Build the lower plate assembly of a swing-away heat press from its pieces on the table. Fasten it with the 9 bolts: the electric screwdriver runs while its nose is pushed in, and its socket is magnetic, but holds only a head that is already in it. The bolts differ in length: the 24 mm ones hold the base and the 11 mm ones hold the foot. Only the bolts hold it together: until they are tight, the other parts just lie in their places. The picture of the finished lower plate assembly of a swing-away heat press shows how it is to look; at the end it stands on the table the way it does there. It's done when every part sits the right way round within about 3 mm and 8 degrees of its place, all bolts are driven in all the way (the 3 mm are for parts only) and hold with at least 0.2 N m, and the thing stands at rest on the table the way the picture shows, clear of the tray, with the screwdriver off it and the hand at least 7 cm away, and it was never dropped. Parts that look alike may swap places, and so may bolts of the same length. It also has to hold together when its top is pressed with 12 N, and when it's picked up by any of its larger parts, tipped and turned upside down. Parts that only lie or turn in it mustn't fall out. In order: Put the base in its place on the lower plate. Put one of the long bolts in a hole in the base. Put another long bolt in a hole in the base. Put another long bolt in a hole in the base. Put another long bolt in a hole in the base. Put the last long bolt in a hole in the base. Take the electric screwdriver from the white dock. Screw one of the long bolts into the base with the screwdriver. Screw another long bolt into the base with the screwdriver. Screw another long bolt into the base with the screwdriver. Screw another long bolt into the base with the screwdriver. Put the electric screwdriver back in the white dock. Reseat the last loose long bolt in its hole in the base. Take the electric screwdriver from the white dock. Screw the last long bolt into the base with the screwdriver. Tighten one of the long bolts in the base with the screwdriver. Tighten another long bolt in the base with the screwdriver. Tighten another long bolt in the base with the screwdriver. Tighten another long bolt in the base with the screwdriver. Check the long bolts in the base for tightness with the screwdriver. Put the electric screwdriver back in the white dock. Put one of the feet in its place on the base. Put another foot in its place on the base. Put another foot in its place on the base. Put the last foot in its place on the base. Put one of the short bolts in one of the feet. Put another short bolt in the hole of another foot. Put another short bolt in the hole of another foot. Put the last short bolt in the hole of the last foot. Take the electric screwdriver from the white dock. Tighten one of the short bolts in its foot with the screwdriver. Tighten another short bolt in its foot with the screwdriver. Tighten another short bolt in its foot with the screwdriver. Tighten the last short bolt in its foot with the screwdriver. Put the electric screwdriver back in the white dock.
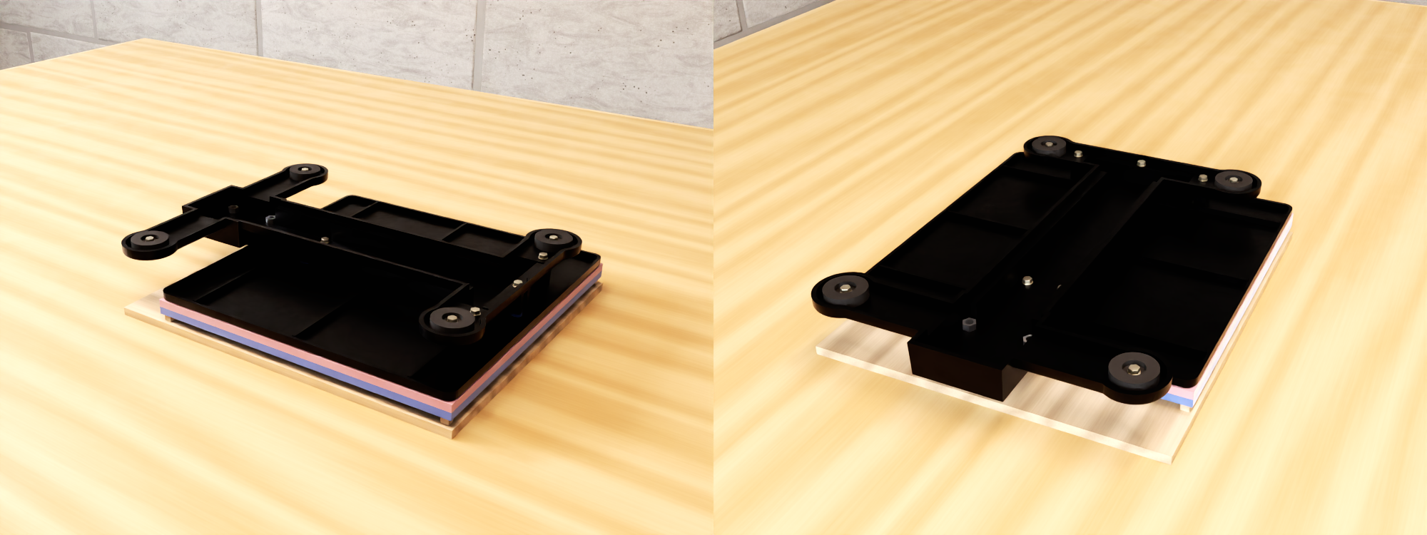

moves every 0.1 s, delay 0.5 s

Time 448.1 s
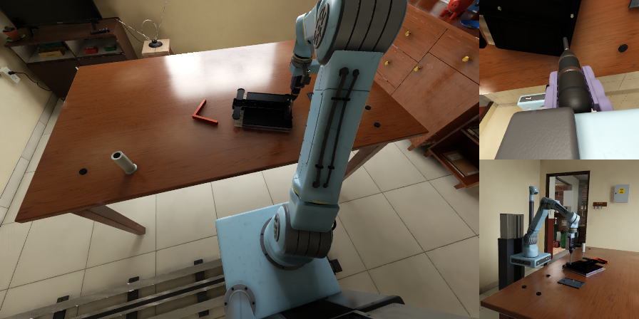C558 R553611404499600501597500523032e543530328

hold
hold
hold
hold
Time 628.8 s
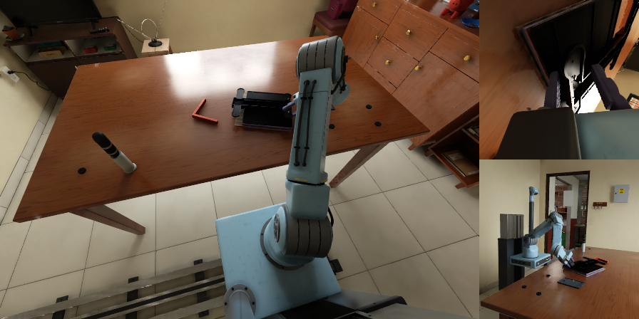C558 R557649405430571510430429509045e548560357

hold
hold
hold
hold
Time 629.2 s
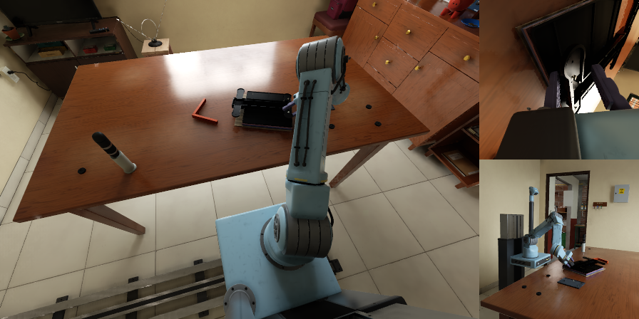C558 R557649405430571510430429509045e548560357

hold
hold
hold
hold
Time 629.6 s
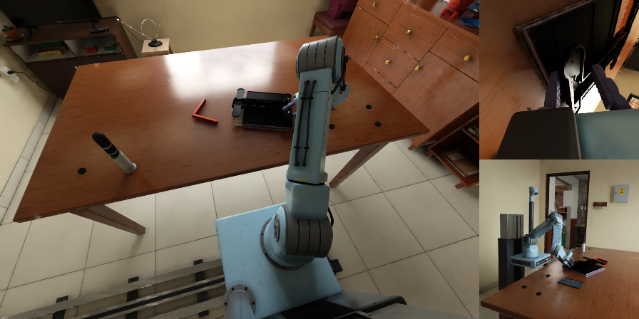C558 R557649405430571510430429509045e548560357

hold
hold
hold
R499498501
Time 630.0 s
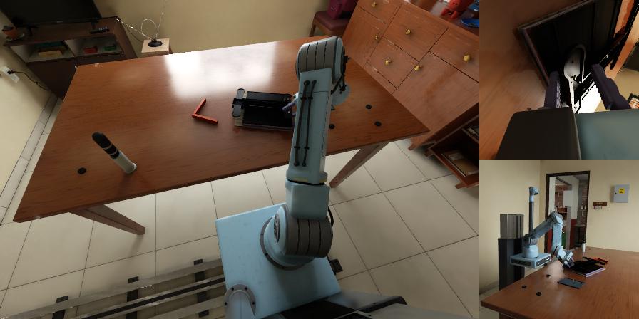C558 R557649405430571510430430509045e548560357

R500497501
R501496501
R503495500
R504495500
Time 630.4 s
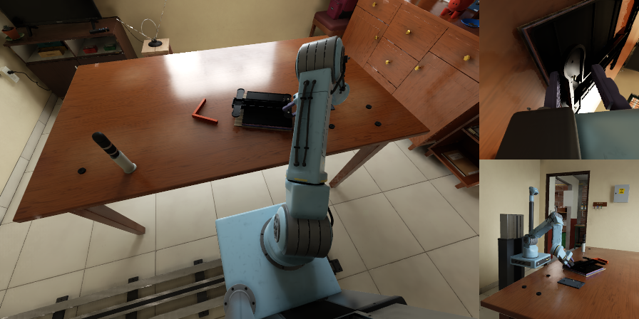C558 R557649405430571509430430509045e548560357

R504495500
R505494499
R505496498
R505496498
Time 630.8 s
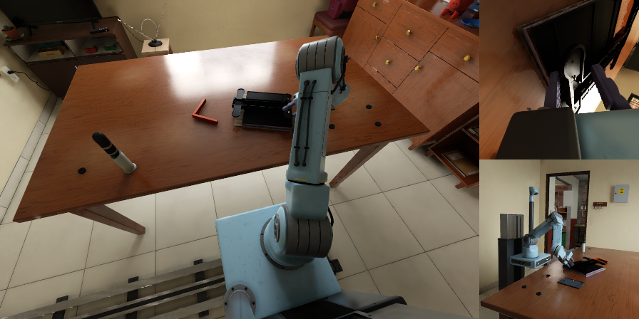C558 R558649405430571509430430509045e549560357

R505496498
R505496499
R504496499
R503497499
